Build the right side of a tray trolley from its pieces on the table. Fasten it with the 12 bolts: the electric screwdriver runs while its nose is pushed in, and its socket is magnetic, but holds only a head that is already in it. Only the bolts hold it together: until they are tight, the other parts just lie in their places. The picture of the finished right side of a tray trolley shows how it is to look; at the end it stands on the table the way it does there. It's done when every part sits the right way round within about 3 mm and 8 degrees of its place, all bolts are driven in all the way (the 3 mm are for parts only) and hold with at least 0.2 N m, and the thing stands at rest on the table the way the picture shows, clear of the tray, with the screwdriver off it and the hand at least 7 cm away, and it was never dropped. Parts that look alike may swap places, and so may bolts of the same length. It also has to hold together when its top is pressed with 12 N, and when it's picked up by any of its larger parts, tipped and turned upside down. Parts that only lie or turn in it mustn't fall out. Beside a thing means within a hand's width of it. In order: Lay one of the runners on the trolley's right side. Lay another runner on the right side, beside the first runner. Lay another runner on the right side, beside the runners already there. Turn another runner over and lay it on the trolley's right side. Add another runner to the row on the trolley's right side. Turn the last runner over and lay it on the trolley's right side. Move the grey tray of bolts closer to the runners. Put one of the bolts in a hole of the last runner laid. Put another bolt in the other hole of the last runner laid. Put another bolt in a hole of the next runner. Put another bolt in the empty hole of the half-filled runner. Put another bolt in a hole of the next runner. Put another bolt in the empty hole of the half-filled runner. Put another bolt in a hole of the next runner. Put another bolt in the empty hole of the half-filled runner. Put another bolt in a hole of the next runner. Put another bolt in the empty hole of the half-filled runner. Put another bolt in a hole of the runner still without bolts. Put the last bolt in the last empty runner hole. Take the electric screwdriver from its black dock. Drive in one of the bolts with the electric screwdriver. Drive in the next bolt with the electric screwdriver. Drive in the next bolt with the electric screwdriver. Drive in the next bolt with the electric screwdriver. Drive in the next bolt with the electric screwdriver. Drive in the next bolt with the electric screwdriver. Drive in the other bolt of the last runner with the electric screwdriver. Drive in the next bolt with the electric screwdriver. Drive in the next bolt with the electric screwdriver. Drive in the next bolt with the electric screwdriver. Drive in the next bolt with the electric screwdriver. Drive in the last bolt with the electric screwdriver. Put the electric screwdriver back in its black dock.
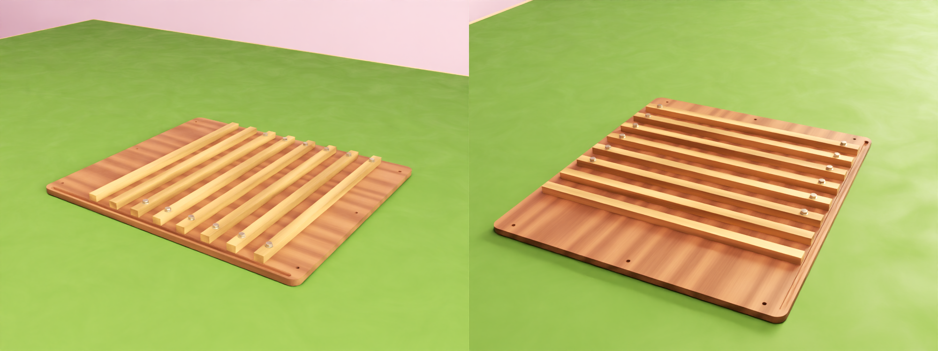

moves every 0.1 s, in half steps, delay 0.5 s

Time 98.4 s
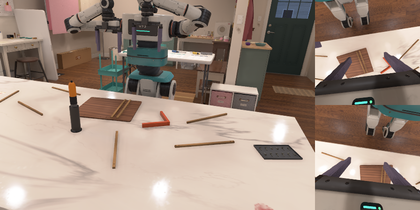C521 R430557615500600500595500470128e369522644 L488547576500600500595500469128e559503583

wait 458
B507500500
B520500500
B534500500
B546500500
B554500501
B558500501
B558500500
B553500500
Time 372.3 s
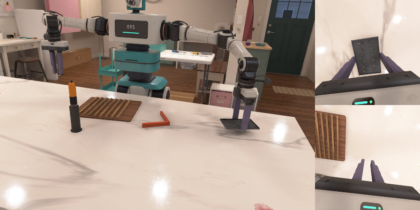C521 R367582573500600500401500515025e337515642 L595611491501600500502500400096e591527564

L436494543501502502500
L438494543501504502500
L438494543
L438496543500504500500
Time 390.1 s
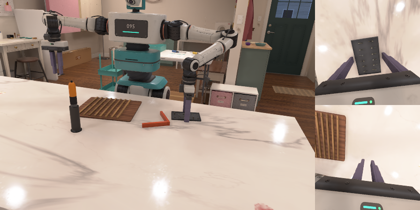C521 R367582573500600500401500515025e337514642 L542621528500600500493500400112e596527572

R526524464466450473500 L495482504503574501460
R527522466464450474500 L495492504503584501500
R526520469464450474500 L497498503501586502500
R527520473466448471500 L497498503501588502460
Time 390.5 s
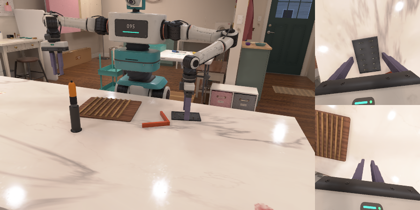C521 R369585571508599491400508501025e336517646 L542616528500600500488500401112e597526574

R527520473466448471500 L495498504503588501460
R529520472464448474500 L493498504503588501460
R528518474464448474500 L495502504501582502460
R526516477464448474500 L497516503501570502460
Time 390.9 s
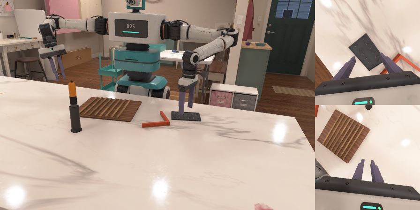C521 R375590563534591475411522460025e336521653 L541613529499600501433501426074e597526574

R526516477464448474500e505528431 L496528501502552499461
R528516476464448474500 L498528501500526500500
R527514479466450473500 L500520500
R523514486469456476500 L502514499500500500500
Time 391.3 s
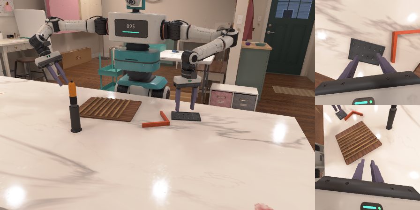C521 R380594558559576472435524428025e336523650 L539613530500600503403500475062e597526573

R515510489476468483500 L500512500
R506506494487484492500 L500510500
R502502499 L501508502
R501500502501500502500 L501504502
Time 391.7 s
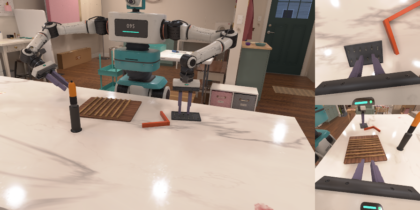C521 R387597553584552486478510403025e339533630 L539618530500600503400500507024e595528571

hold
hold
hold
hold
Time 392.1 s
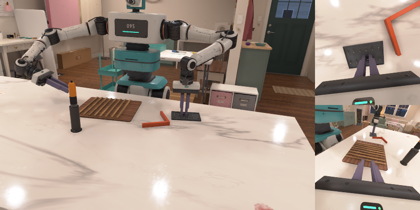C521 R389599551590543494493499400025e342539622 L539620530500600503400500507012e595528571

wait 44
L500502500500500500488
hold
hold
hold
hold
hold
L500496500
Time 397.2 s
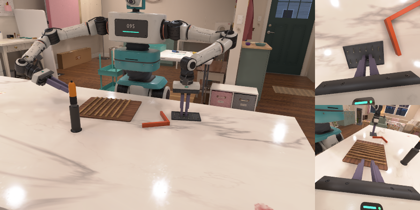C521 R389599551590544494493500400025e342538622 L539620530500600503400500506012e595528571

L494472500501502502500
L479452498495506506500
L442458495488518514500
L405476490483530524500e494496489
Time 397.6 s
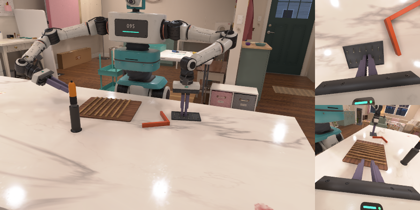C521 R389599551590544494493500400025e342538622 L539620530500600503400500507006e595528571

L385488488479536528500
L383490487478536530500
L382490491476536531500
L382490491476536531500e481510473
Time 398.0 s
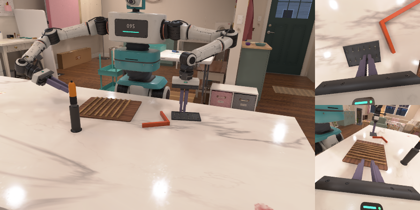C521 R389599551590544494493500400025e342538622 L533613530495600499401495513006e596527572

L379492490478536530500
L379492488479536532500
L381492490477536533500
R500500500 L383490489476536531500
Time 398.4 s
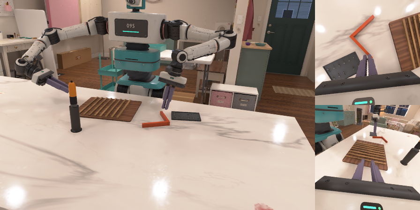C521 R389599551590544494493500400025e342538622 L507611527472595488411480542006e592529567

L384490491476536531500
L384490493476536531500e450526461
L385490495476536531500
L389492495478534530500
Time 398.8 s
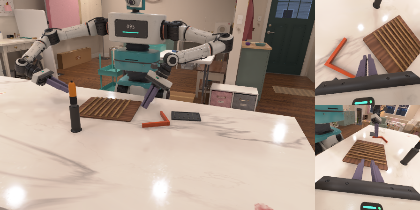C521 R389599551590544494493500400025e342539623 L484609526450585484429471565006e587532560

L399496499479532528500
L407496498481530525500e443554485
L405494497480530523500e440586502
L398490497479532526500
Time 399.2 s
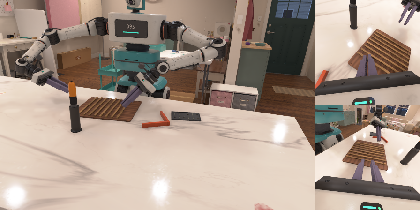C521 R389599551590544494493500400025e342539622 L458607524429569487457472586006e578538552

L394488496477532528500
L392488497478534530500
L405504499481530525500
L434534502486520517500
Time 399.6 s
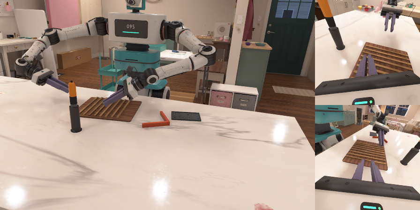C521 R389599551590544494493500400025e342539622 L436605524415552498485480597006e564546546

L465544503491510511500
L490534501
L499522498
L501514497
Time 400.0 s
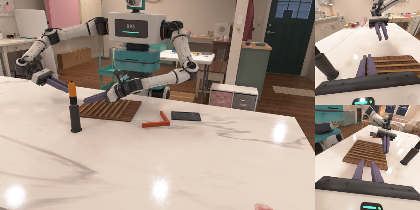C521 R389599551590544494493500400025e342539622 L413603524407534515514495599006e544566549

L500508500
hold
hold
hold
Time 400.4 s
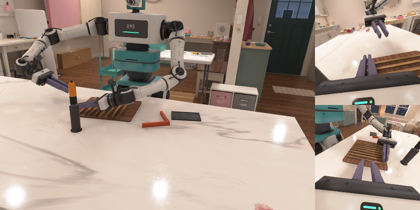C521 R389599551590544494493500400025e342539622 L406610524406528520521501598006e529574553

hold
hold
hold
hold
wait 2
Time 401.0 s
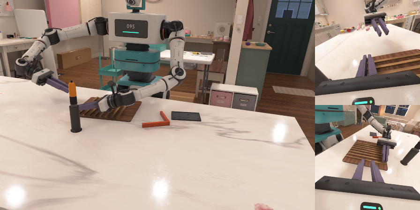C521 R389599551590544494493500400025e342539622 L406612524406528520521501598006e529575554

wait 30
L500502500
hold
L500502500
L499502498
L499504498
hold
hold
hold
L500502500
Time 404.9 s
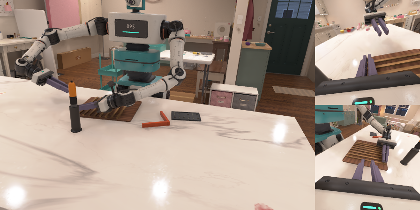C521 R389599551590544494493500400025e342539622 L406612524406528520521501598006e528575554

hold
L500502500
L500502500
L500504500
L500504500
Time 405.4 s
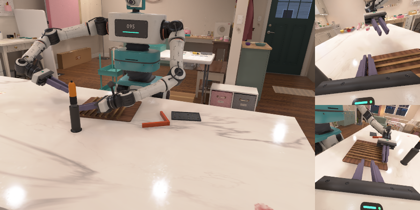C521 R389599551590544494493500400025e342539622 L406613524406528520521501598006e528575554

hold
hold
hold
hold
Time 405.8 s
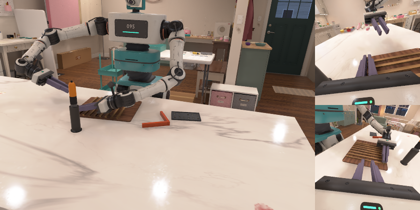C521 R389599551590544494493500400025e342539622 L406613524406528520521501598006e528575554

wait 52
L500500500500500500514
L500500500500500500507
hold
hold
hold
hold
L503490501
L507464502497502499500
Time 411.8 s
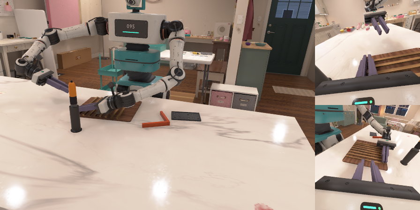C521 R389599551590544494493500400025e342539622 L406614524406528520521501598014e527575554

L530456503492508494500
L571472507483520486500
L601492508475528481500
L611500507472532479500
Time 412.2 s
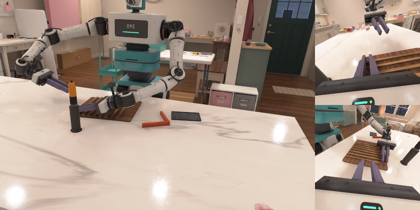C521 R389599551590544494493500400025e342539622 L406613524406528520521501598013e527575554

L613504504472534479500
L614506503472534479500
L614506503472532479500
L613506506472532479500
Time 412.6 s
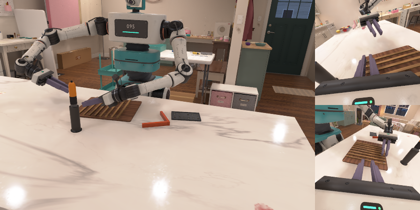C521 R389599551590544494493500400025e342539622 L417607525411537525530509595013e536570550

L613508506472534479500
L614512503472534479500
L616512501472534479500
L618510500472532479500
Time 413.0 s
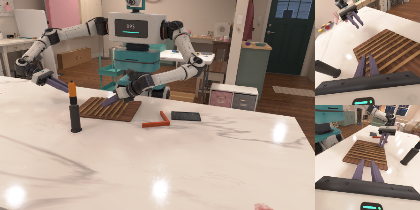C521 R389599551590544494493500400025e342539622 L442607526425557534554522581013e550560547

L616508501472532479500e551458515
L613504500472532477500
L613502498472532477500
L615502497472532479500
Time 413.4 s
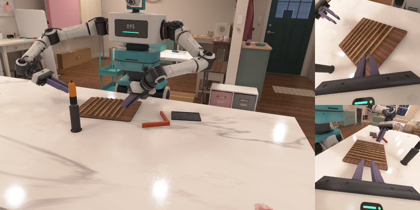C521 R389599551590544494493500400025e342539622 L466609526444574536575527561013e562552547

L615502497472532479500
L615502497474532479500
L615502497474532477500
L614502495472532477500
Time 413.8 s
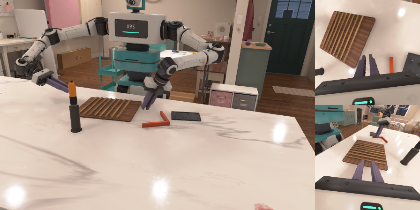C521 R389599551590544494493500400025e342539622 L492611526464589528590525535013e574543551

L604508496475528481500
L583522497481522485500
L554532498486516490500
L522530497
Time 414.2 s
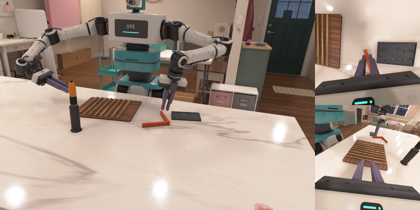C521 R389599551590544494493500400025e342539622 L517611526484598515599515508013e586537560

L504522499
L499516498
L500512500
L498510501
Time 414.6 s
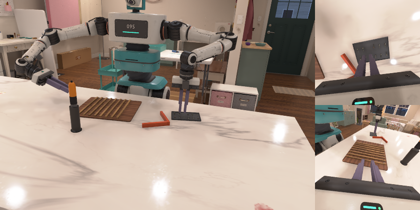C521 R389599551590544494493500400025e342539622 L537614525498600499599502487013e595531571

L498508501
L500504500
hold
hold
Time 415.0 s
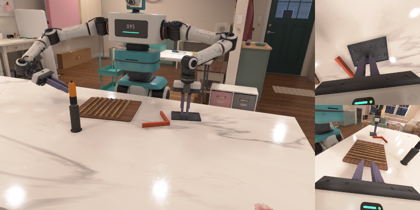C521 R389599551590544494493500400025e342539622 L539619524499600497599500485013e596531572

L500500500
hold
hold
hold
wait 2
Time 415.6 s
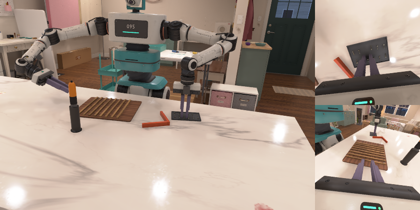C521 R389599551590544494493500400025e342539622 L539620525499600497599500485013e595532572

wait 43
L500500500500500500487
hold
hold
hold
hold
hold
L498492501
L495468504
L478454511505494503500
L446464528517486507500
L417480541525480513500
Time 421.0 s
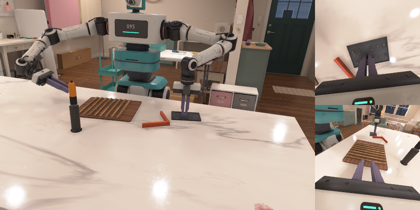C521 R389599551590544494493500400025e342539622 L539620525499600497599500485006e595532572

L406490547530478514500e468516458
L404492549530476516500
L401494551528476516500
L400492549528476516500
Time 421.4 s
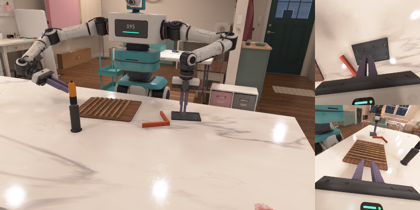C521 R389599551590544494493500400025e342539622 L535613526498600500599502489006e596531572

L402490548528476516500
L402490548528476516500
L399492547528476516500e466526473
L397494545528476516500
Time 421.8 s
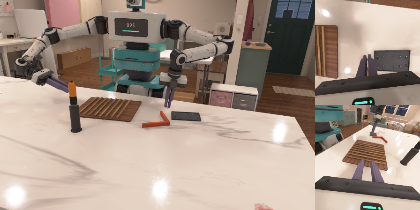C521 R389599551590544494493500400025e343538622 L512611538483596522598515510006e587536561

L397490545528476516500
L399490545528476516500
L398492543528476516500
L398492543528476516500
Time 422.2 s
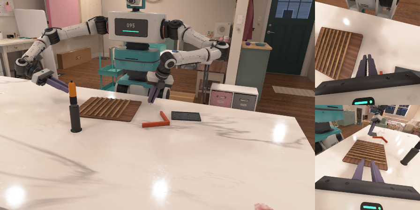C521 R389599551590544494493500400025e342538622 L490609549468587538593521532006e579542555

L398492543528474516500
L400492542528474514500
L401492538528476514500e459540503
L400490536528476516500
